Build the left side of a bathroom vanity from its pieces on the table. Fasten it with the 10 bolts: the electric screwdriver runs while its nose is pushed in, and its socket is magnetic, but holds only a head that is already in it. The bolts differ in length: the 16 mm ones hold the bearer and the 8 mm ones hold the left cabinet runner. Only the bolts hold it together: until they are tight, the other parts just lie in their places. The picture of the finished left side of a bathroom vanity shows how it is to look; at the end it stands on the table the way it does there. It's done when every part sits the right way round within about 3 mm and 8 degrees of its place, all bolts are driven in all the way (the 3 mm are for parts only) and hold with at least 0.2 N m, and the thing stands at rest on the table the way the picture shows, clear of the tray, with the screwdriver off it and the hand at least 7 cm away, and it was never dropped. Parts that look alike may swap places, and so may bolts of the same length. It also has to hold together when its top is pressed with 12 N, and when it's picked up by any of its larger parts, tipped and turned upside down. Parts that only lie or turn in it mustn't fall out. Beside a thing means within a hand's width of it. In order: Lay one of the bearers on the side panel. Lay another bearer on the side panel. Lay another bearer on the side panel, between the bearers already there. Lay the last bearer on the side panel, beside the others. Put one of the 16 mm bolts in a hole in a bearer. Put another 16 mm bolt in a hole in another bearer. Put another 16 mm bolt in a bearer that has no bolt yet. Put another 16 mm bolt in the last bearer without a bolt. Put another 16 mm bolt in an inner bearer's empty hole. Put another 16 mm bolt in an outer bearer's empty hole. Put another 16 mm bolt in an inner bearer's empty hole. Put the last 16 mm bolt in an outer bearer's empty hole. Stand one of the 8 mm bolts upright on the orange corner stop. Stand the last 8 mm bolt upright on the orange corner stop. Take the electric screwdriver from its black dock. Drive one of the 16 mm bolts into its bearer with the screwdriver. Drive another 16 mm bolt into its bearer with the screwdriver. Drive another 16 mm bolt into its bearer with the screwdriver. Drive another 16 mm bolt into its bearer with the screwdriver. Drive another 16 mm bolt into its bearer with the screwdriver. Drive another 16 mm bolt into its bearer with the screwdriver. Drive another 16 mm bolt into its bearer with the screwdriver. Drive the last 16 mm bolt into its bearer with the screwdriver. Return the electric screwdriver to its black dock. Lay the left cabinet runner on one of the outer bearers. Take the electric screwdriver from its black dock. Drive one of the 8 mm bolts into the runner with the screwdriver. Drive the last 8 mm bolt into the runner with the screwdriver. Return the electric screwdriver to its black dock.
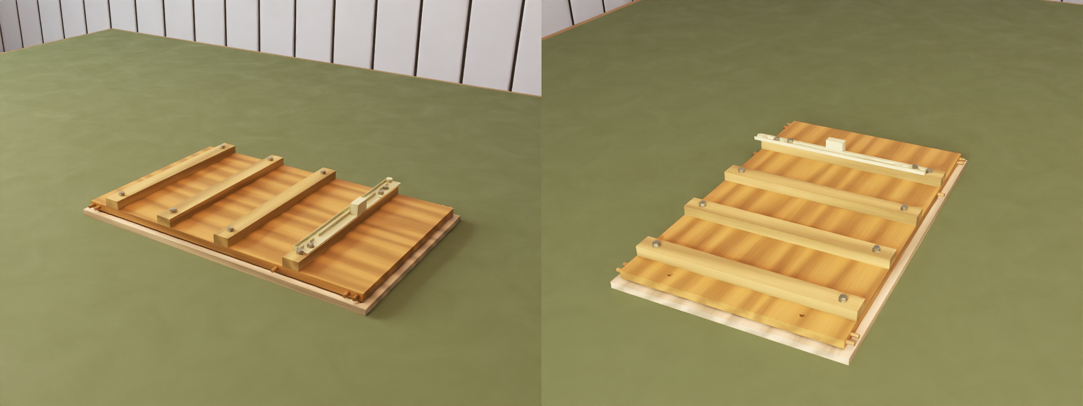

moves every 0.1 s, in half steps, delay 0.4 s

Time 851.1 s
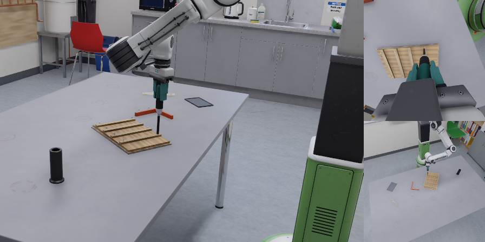C521 R481636659499600500568501426031e454578581

hold
hold
hold
hold
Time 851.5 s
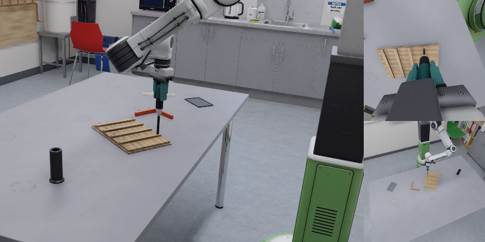C521 R481636659499600500568501426031e454578581

hold
hold
hold
hold
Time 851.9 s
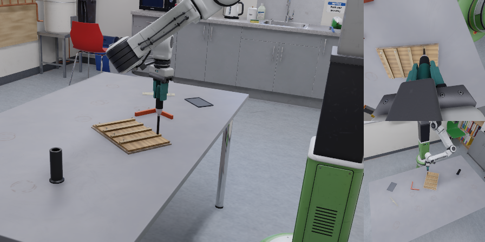C521 R481636659499600500568501427031e454578581

hold
hold
R500504500
R502500499
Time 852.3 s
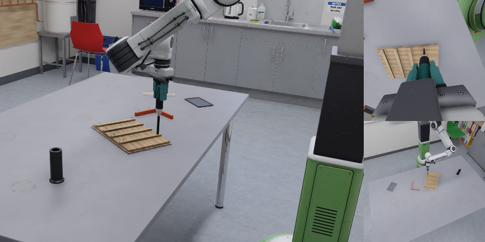C521 R481636659499600500568501426031e454578581

R502496499
R502496499
hold
hold
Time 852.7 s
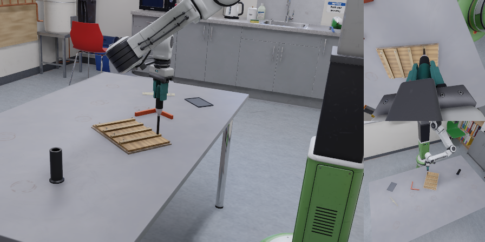C521 R481636659499600500568501426031e453577581

hold
hold
hold
hold
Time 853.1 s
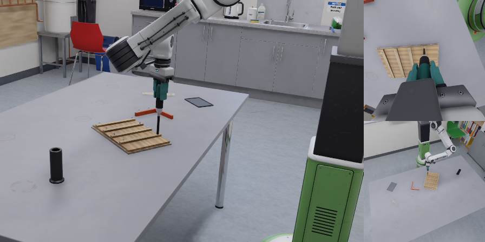C521 R481636659499600500568501426031e453577581

hold
hold
hold
hold
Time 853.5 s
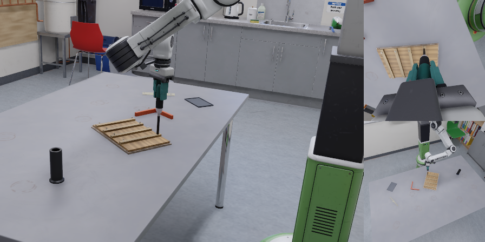C521 R481636659499600501568501426031e453577581

hold
hold
hold
hold
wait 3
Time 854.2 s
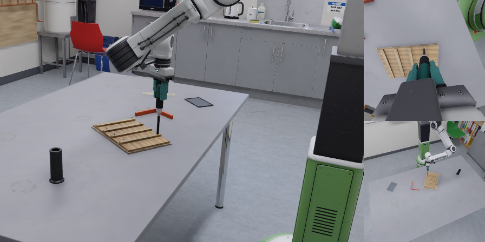C521 R481636659499600501568501426031e453577581

hold
hold
hold
hold
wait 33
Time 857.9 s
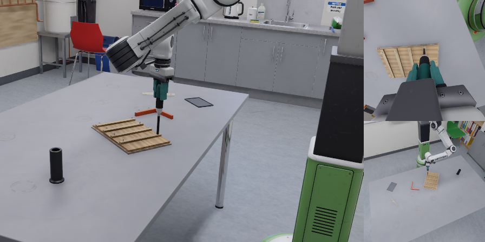C521 R481636659499600500568501426031e453577581

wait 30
R498496501497500497500
R492496509492500494500
R488498516486500491500
R487498522485500489500
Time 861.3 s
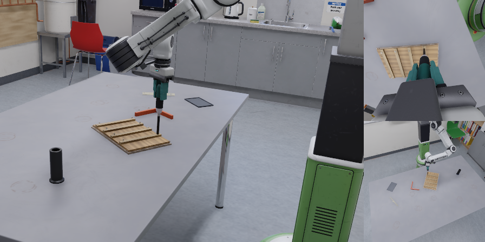C521 R481636659499600500568501426031e453577581

R487500522485500489500
R489502520487500488500
R487502519487500488500
R486502520487500488500
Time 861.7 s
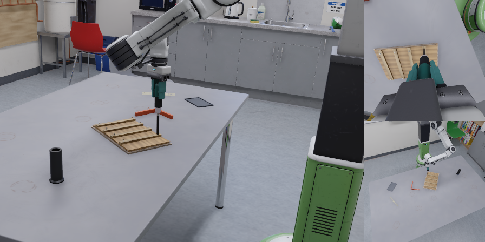C521 R479636662505600492568491427031e452577587

R486504520487500488500
R486504520487500488500
R487506519487500488500
R485506519487500488500
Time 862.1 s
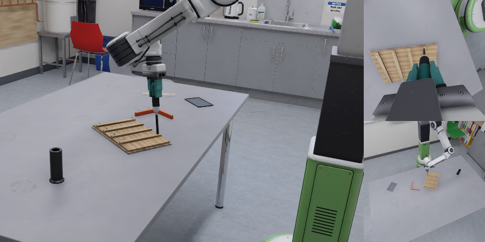C521 R476637666513597481566477428031e452576596

R485506516488500489500
R492504509
R497498503
R498492501e493488501
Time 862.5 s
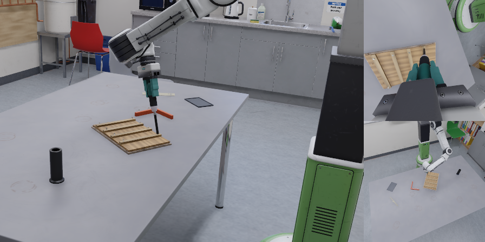C521 R472638670522593470563464431031e452574606

R495482504e486478502
R497468505504500505500e479470497
R497458508512500511500
R498454510524498519500
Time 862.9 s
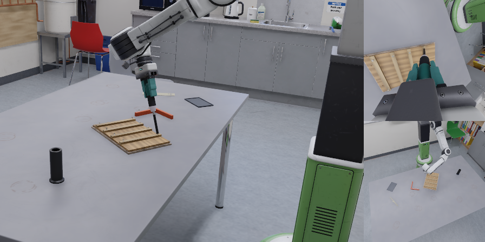C521 R471638672524592468562460433031e452573609

R499458508532498522500
R500472506534500524500
R500492506530500522500e493498456
R501508504519500515500
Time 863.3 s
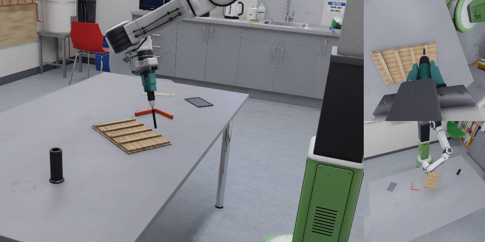C521 R471631673517596477565472430031e448568605

R500516503509500508500
R500516500
R499508498
hold
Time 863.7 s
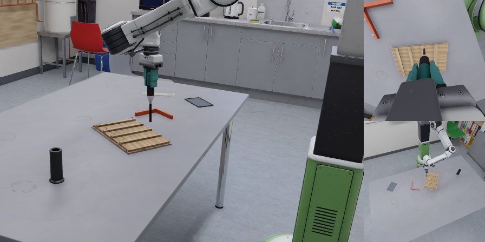C521 R470628675501600498568498427031e447568596

R500498500501500502500
R500498500
hold
hold
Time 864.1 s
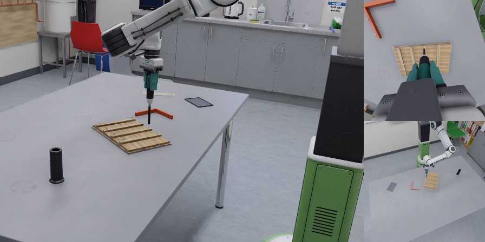C521 R470631675500600500568499427031e447569595

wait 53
R500500497
R500504494
R500506494
R502504496
R500502497
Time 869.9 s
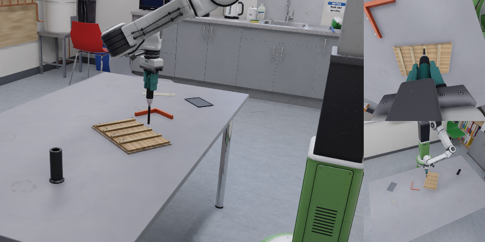C521 R470631675500600500568500427031e447569595

R500502497
hold
R500500500
hold
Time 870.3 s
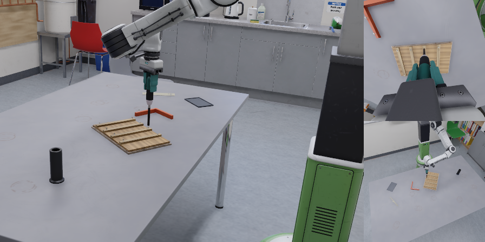C521 R470632673500600500568500427031e448570594

R501500502
R501500502
hold
hold
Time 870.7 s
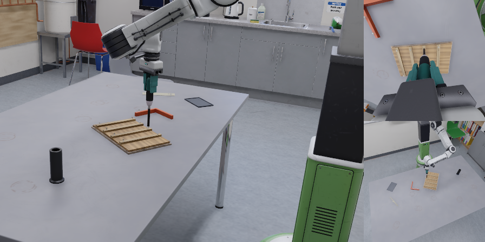C521 R470633673500600500568500427031e448570594

R500500500
hold
hold
hold
hold
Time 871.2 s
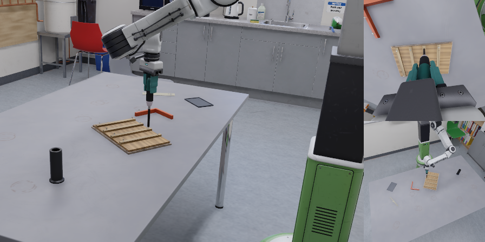C521 R470634673500600500568500427031e448570594

hold
hold
hold
hold
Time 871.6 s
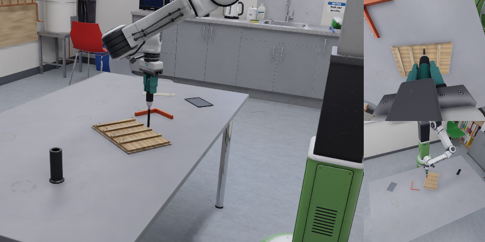C521 R470634673500600500568500427031e448570594

hold
hold
hold
hold
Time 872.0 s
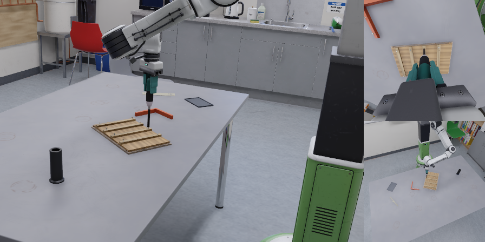C521 R470634673500600500568500427031e448570594

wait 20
R500500500
R498504501
R500504500
R502504499
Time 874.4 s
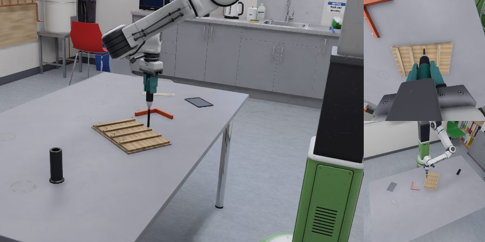C521 R470634673500600500568500427031e448570594

R502506499
R500506500
R499506498
R499506498
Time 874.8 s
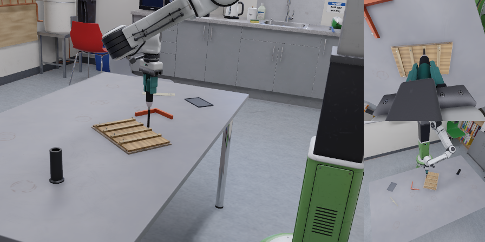C521 R470634674500600501568500427031e448570594

R500506500
hold
hold
hold
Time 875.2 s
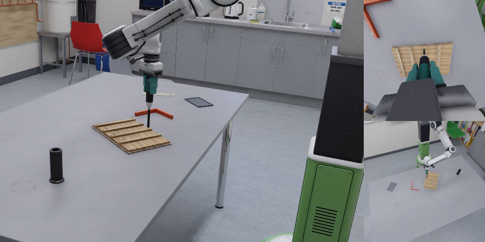C521 R470635674500600501568500427031e448571593

hold
R500506500
hold
hold
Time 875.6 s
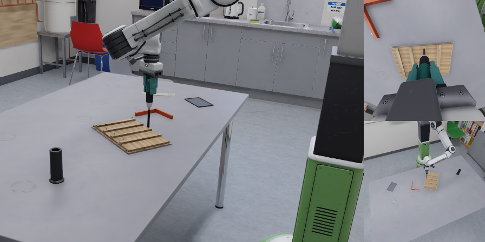C521 R470635674500600500568500427031e448571594

R499506498
hold
R500506500
hold
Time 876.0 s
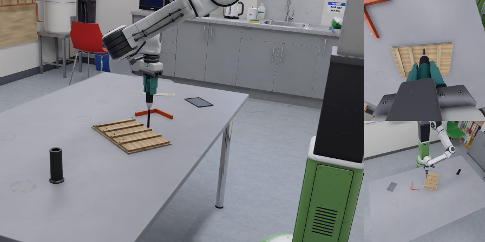C521 R470635674500600500568500427031e448571594

hold
R502506499
hold
R500506500
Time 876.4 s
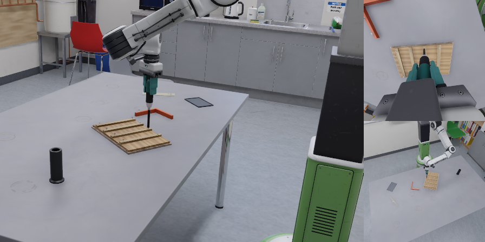C521 R470635674500600500568500427031e448571594

hold
hold
hold
hold
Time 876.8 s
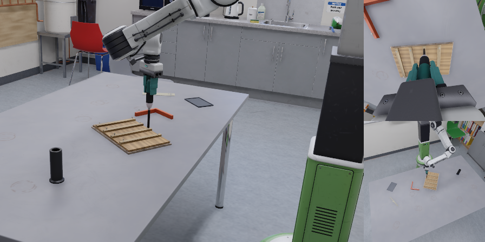C521 R470635674500600500568500427031e448571594

R500506497
hold
hold
R502506499
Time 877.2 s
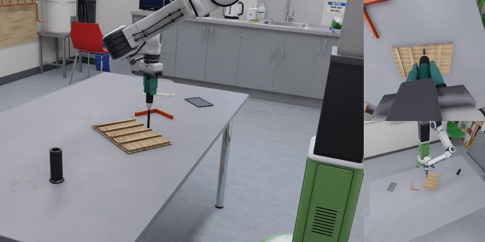C521 R470636674500600500568500427031e448571594

hold
R502506499
hold
hold
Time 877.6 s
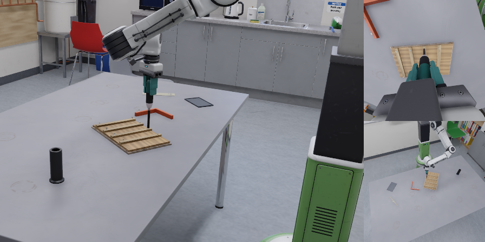C521 R470636674500600501568500427031e449571594

R502506499
R500506500
hold
hold
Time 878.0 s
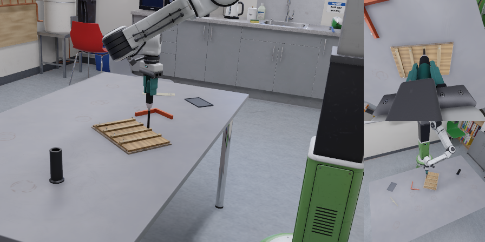C521 R470636674500600501568501427031e449571594

R502506499
R502508499
hold
R500506500
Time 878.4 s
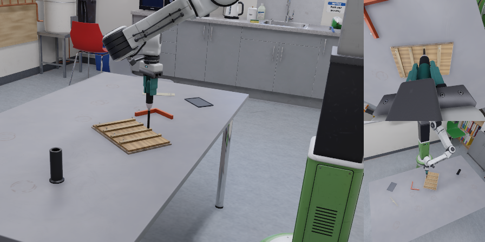C521 R470636674500600500568500427031e449571594

hold
hold
hold
R502506499
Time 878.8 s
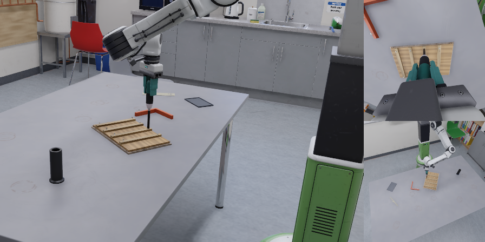C521 R470636674500600500568500427031e449571594

hold
hold
R500506500
hold
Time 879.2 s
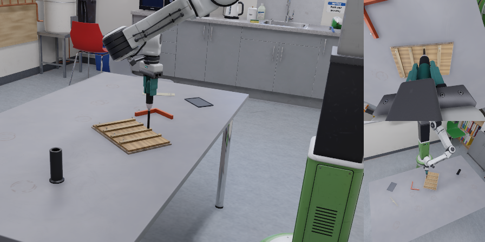C521 R470636674500600500568500427031e449571594

R500506500500502500500
hold
R500508500
hold
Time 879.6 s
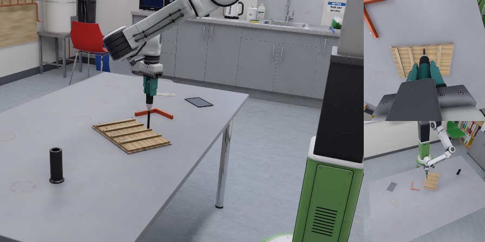C521 R470636674500600500568500427031e449571594

hold
hold
hold
hold
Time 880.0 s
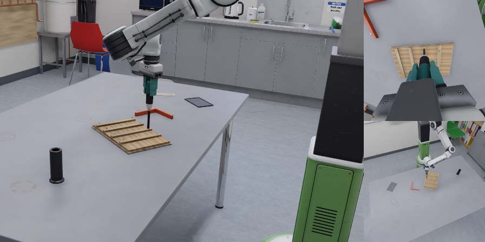C521 R470637674500600500568500427031e449571594

R499504498
R499498498
R499496498
R502498499
hold
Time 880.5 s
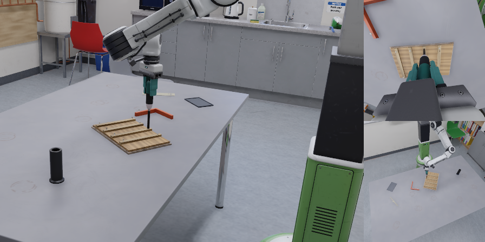C521 R470637674500600500568500427031e449571594

R500500500
hold
hold
hold
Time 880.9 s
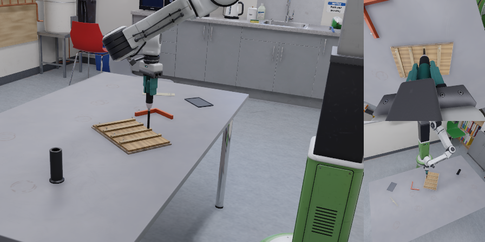C521 R470636674500600500568500427031e449571594

hold
hold
hold
hold
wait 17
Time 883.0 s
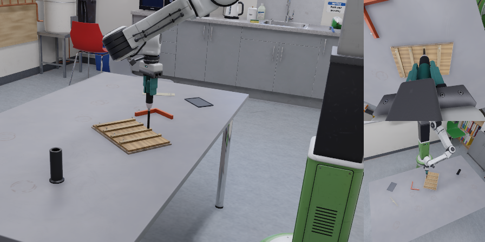C521 R470636674500600500568500427031e449571594

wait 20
R500498500
R498498501499500498500
R494496511493500495500
R489496518486500491500
R487496522485500489500
R487498519486500491500
